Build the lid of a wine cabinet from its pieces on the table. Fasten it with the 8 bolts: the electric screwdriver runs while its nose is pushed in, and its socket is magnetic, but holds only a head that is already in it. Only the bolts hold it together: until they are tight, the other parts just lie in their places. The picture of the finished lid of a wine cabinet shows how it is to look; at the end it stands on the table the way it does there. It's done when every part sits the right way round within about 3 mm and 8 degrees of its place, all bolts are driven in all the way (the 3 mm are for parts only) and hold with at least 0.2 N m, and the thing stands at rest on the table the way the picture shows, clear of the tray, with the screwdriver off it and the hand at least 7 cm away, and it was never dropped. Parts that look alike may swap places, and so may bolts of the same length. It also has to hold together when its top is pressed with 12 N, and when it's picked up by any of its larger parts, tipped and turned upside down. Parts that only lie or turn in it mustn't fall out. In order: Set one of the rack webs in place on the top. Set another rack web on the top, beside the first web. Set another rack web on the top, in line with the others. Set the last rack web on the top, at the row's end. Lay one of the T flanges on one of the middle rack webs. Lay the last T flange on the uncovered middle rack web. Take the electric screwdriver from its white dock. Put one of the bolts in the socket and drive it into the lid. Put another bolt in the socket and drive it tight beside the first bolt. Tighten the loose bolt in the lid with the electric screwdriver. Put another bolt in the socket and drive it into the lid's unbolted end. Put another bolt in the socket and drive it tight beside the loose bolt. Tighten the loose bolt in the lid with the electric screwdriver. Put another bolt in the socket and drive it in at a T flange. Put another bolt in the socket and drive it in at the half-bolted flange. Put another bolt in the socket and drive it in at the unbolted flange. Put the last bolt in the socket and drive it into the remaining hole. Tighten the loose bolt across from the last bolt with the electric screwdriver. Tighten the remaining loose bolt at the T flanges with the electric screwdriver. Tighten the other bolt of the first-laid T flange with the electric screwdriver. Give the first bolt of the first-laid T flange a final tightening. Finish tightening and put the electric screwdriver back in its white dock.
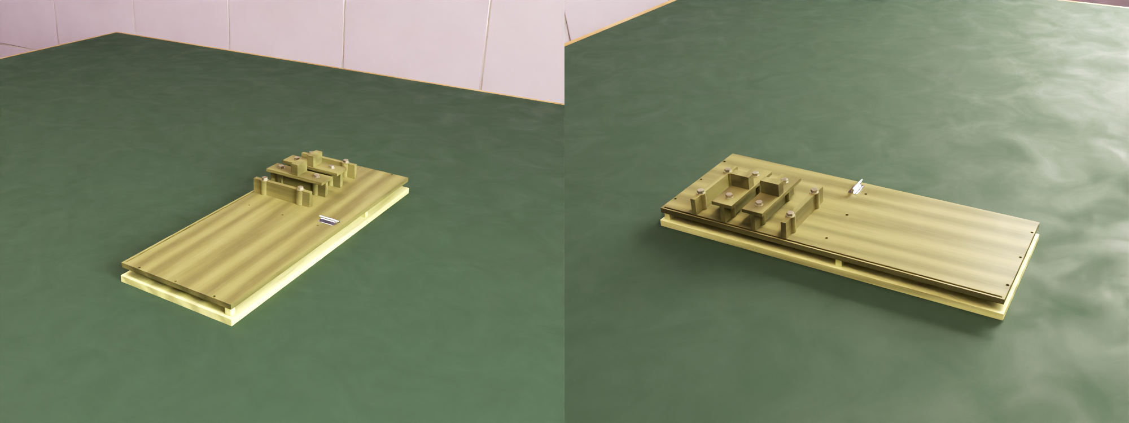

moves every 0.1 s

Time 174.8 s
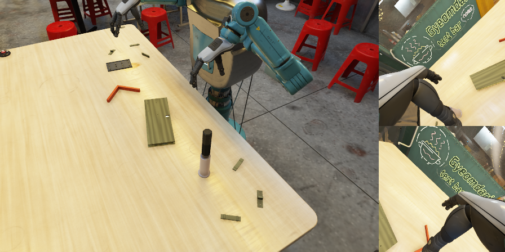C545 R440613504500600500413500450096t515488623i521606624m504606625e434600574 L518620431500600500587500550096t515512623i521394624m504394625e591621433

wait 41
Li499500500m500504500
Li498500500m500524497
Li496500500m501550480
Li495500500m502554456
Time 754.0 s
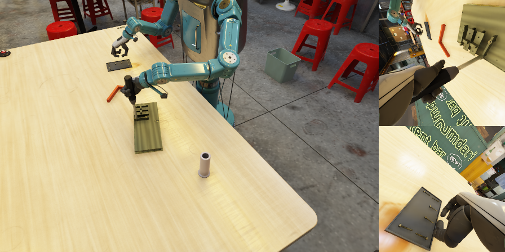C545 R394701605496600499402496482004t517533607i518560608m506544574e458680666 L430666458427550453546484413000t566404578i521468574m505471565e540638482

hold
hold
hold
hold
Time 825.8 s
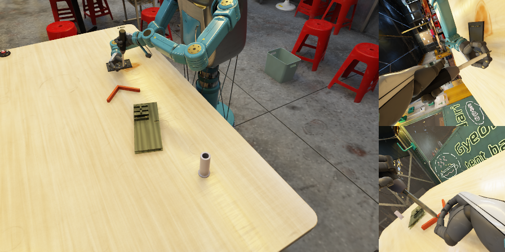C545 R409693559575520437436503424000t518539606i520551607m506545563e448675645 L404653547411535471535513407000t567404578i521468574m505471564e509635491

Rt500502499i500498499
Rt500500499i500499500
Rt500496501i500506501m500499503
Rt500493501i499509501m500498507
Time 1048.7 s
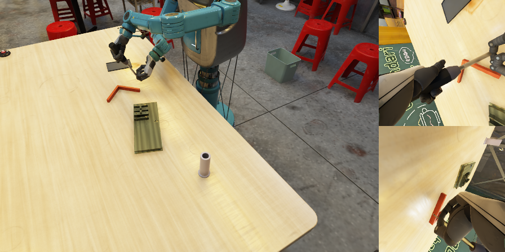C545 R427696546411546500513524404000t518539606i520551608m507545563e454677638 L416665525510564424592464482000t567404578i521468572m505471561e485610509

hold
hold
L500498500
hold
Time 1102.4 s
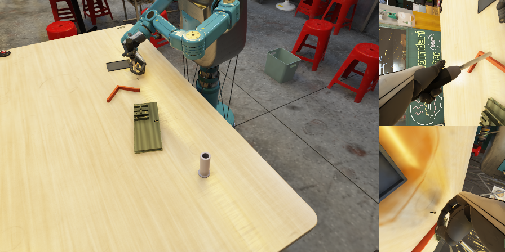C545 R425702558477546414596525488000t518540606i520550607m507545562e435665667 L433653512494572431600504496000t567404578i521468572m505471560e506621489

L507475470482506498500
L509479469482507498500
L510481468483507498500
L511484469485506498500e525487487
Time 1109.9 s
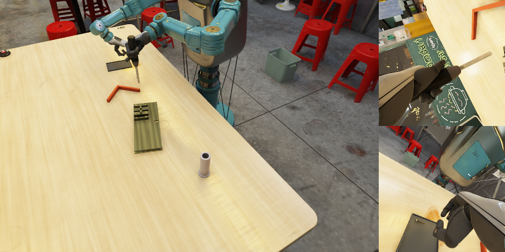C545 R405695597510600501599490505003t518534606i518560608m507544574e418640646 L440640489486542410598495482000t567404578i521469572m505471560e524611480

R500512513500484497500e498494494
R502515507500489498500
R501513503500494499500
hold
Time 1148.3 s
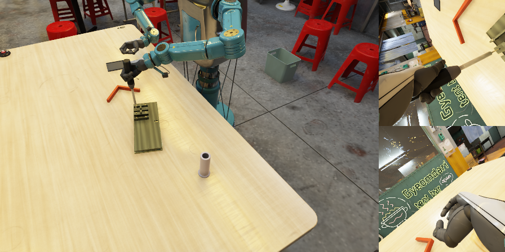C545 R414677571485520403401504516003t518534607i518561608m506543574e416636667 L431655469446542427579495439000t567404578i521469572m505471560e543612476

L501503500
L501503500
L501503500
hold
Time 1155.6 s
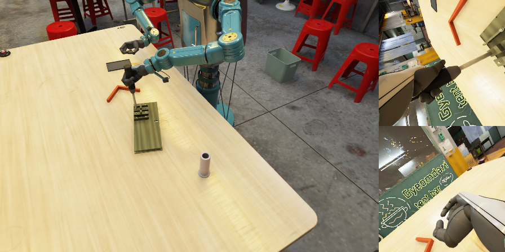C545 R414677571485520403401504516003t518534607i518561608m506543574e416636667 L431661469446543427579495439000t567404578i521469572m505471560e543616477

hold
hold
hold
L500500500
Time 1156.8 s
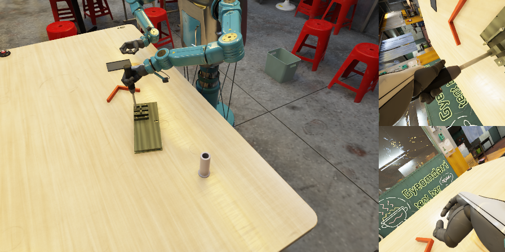C545 R414677571485520403401504516003t518534607i518561608m506543574e416635667 L431661469446542427579495439000t567404578i521469572m505471560e543616477

L501500500
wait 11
L500501500
L500503500
L500504500
L500505499
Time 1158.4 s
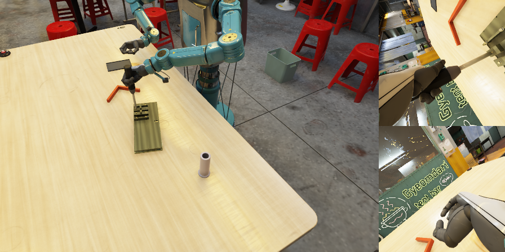C545 R414677571485520403401504516003t518534607i518561608m506543574e416635667 L431662469446543427579496439000t567404578i521469572m505471560e543617477

L500506499
L500506500
L500506500
hold
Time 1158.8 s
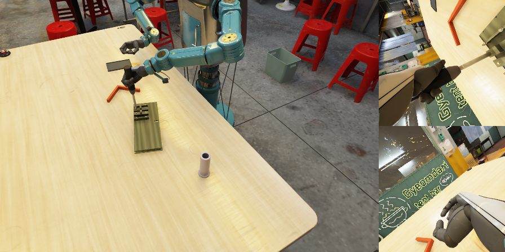C545 R414677571485520403401504516003t518534607i518561608m506543574e416636667 L430662469446543427579496439000t567404578i521469571m505471560e542617477

L501505500
L501505500
hold
hold
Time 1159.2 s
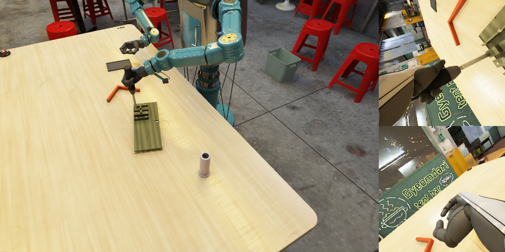C545 R414677571485520403401504516003t518534607i518561608m506543574e416636667 L431663469446543428579496439000t567404578i521469571m505471560e542617477

hold
hold
hold
hold
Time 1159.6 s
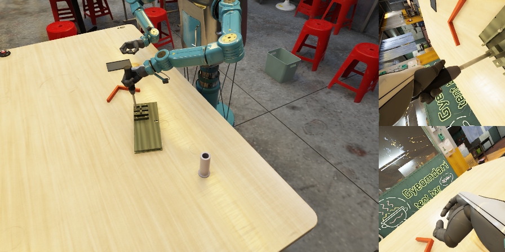C545 R414677571485520403401504516003t518534607i518561608m506543574e416636667 L431663469446543428579496439000t567404578i521469571m505471560e542617477

hold
hold
hold
hold
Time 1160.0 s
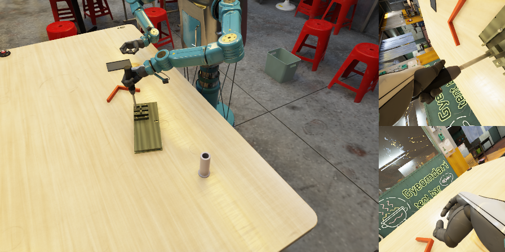C545 R414677571485520403401504516003t518534607i518561608m506543574e416636667 L431663469446543427579496439000t567404578i521469571m505471560e542617477

hold
hold
hold
hold
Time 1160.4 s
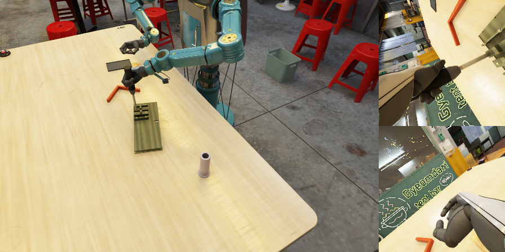C545 R414677571485520403401504516003t518534607i518561608m506543574e416636667 L431663469446543427579496439000t567404578i521469571m505471560e542617477

hold
hold
hold
hold
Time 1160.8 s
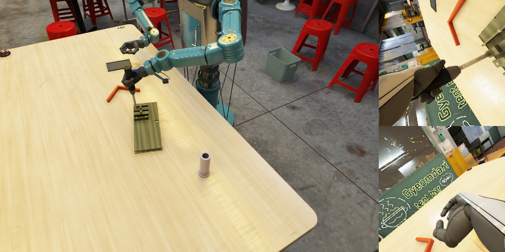C545 R414677571485520403401504516003t518534607i518561608m506543574e416636667 L431663469446543427579496439000t567404578i521469571m505471560e542617477

hold
L500504500499501500500
hold
hold
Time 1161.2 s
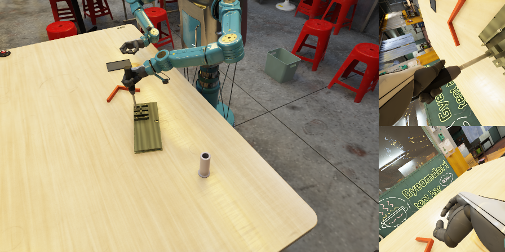C545 R414677571485520403401504516003t518534607i518561608m506543574e416636667 L430663469446543428579495438000t567404578i521469571m505471560e542617477

hold
hold
hold
hold
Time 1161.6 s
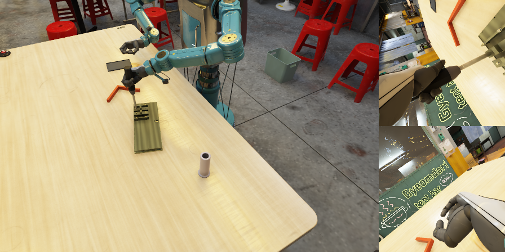C545 R414677571485520403401504516003t518534607i518561608m506543574e416636667 L430663469446543428579495438000t567404578i521469571m505471560e542617477

hold
hold
hold
L501503499
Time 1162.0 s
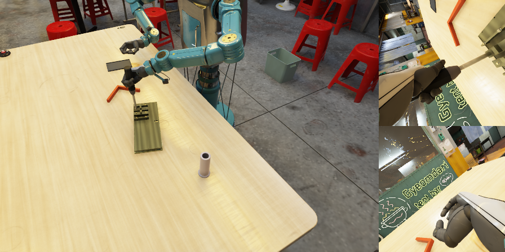C545 R414677571485520403401504516003t518534607i518561608m506543574e416636667 L430663469446543428579495438000t567404578i521469571m505471560e542617477

L501501500
L501499500
L501499500
L501499504497500500500
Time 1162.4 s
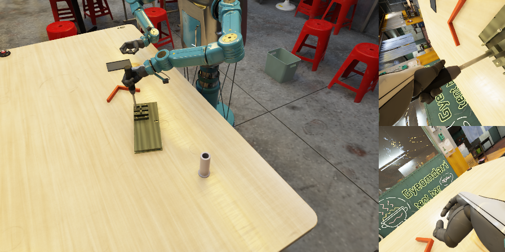C545 R414677571485520403401504516003t518534607i518561608m506543574e416636667 L431663469446543428579495438000t567404578i521468571m505471560e543617477

L499498512491500499500
L497498520485500497500
L496499524482500497500
L496500525482500497500
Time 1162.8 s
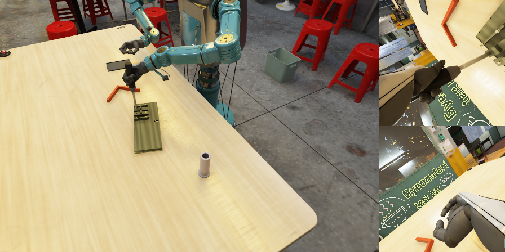C545 R414677571485520403401504517003t518534607i518561608m506543574e416635667 L430661476447531421578483440000t567404578i521468571m505471560e539618477

L496501524483500497500e477502504
L495502523483500497500
L496502522483500497500
L497502520485500497500
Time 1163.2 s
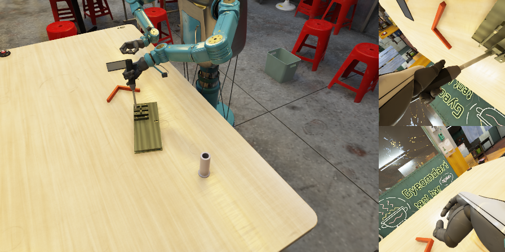C545 R414677571485520403401504517003t518534607i518561608m506543574e416636667 L428661485447513416577465447000t567404578i521468571m505471560e529620479

L498500515489500498500
L498498511493499499500
L499496507
L499493505
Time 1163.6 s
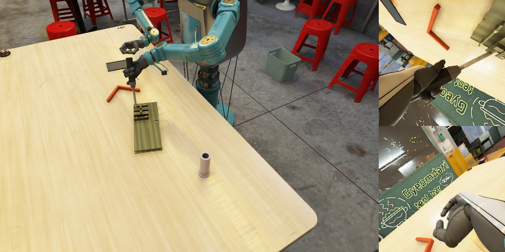C545 R414677571485520403401504517003t518534607i518561608m506543574e416636667 L427661490448504414577458452000t567404578i521468571m505471560e524621481

L499490504
L499489503
L499493502
hold
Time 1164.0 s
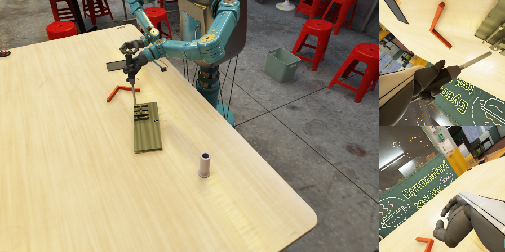C545 R414677571485520403401504516003t518534607i518561608m506543574e416636667 L427657491448503414577458452000t567404578i521468571m505471560e524619481

hold
hold
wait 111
R500499499498501498500
R499498498496503495500
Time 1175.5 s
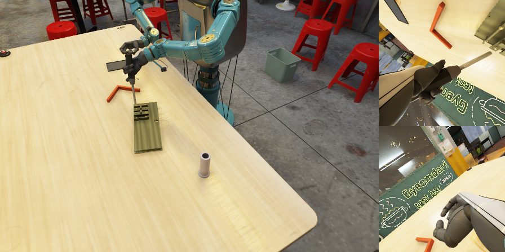C545 R414677571484519403402505517003t518534607i518561608m506543574e416636667 L427657491448504414577458452000t567404578i521468571m505471560e523619481

R497498497494504492500
R496497496491505488500
R495495494488506484500e504509501
R494495494485508481500
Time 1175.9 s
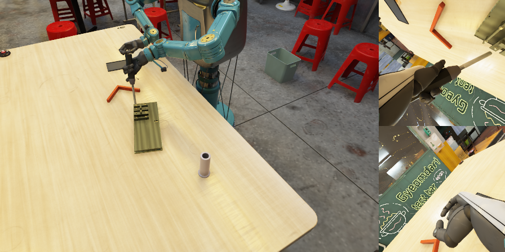C545 R412675569480510403405524522003t518534607i518561608m506543574e417638666 L427657491448504414577458452000t567404578i521468571m505471560e523619481

R491495495483510478500
R490494496480512475500e506514501
R488494497477514472500
R487495499475516470500e509517503
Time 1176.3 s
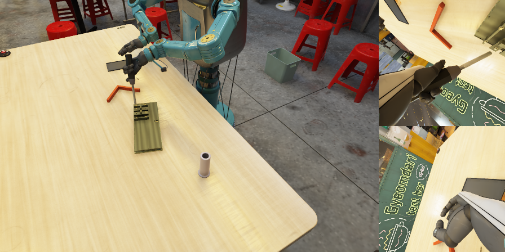C545 R408672567464493407425561524003t518534607i518561608m506543574e419644667 L427657491448504414577458452000t567404578i521468571m505471560e523620481

R485496500473517468500
R484498503472519465500e511518504
R483499506470521464500
R483501509468523463500e513519506
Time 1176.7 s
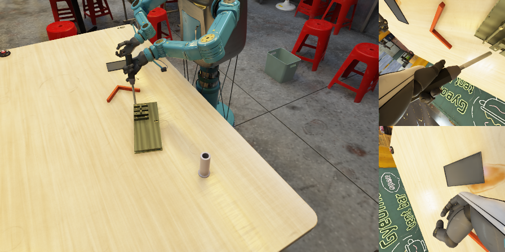C545 R400671569434484426470595506003t518534607i518561608m506543574e423651668 L427657491448504414577458452000t567404578i521468571m505471560e523619481

R483502512467525462500
R483505515466526461500e515518509
R484505518465527460500
R485507520465529460500e518518511
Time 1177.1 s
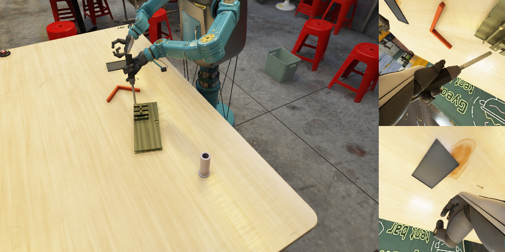C545 R392674576408502461519590461003t518534607i518561608m506543574e429657672 L427657491448504414577458452000t567404578i521468571m505471560e524619481

R487506522466530461500
R489506524466530462500e519516512
R489504525466531463500
R490503526467531464500
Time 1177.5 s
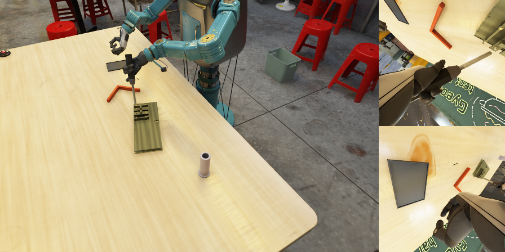C545 R387678587411544491530543415003t518534607i518561608m506543574e437664677 L427657491448504414577458452000t567404578i521468571m505471560e524619481

R491500527468530465500e519511513
R492498528469529467500
R492497528470528469500
R492495528472526472500
